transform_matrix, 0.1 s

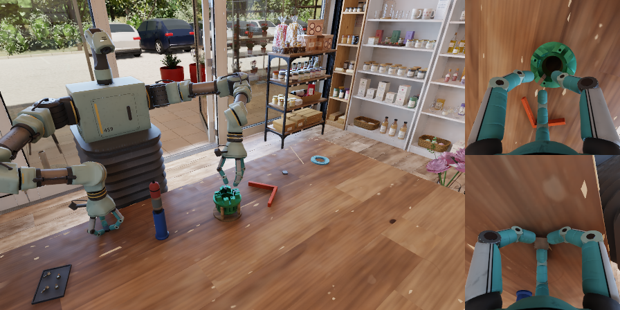R 356 -169 760, 0 0 -100, -51 86 0, 20, tips 0 -21 132, 15 8 131, -15 7 131. L 545 264 899, 24 -24 -94, -73 -68 -2, 34, tips 0 25 147, 22 -12 146, -22 -13 146. Base. Camera 1252 -254 1460, -72 52 -46, 59 81 -1
right matrix: -0.863 -0.506 0.004 0.356 -0.506 0.863 -0.003 -0.169 -0.002 -0.005 -1.000 0.760; gripper: 0.020; thumb: 0.000 -0.021 0.132; index: 0.015 0.008 0.131; middle: -0.015 0.007 0.131
left matrix: 0.639 -0.731 0.240 0.545 -0.692 -0.682 -0.235 0.264 0.336 -0.016 -0.942 0.899; gripper: 0.034; thumb: 0.000 0.025 0.147; index: 0.022 -0.012 0.146; middle: -0.022 -0.013 0.146
base: 0.000 0.000 0.000

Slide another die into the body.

right matrix: -0.863 -0.506 0.004 0.356 -0.506 0.863 -0.002 -0.170 -0.003 -0.004 -1.000 0.759; gripper: 0.005; thumb: 0.000 -0.006 0.121; index: 0.008 -0.003 0.125; middle: -0.005 -0.003 0.123
left index: 0.021 -0.012 0.147; middle: -0.021 -0.012 0.146
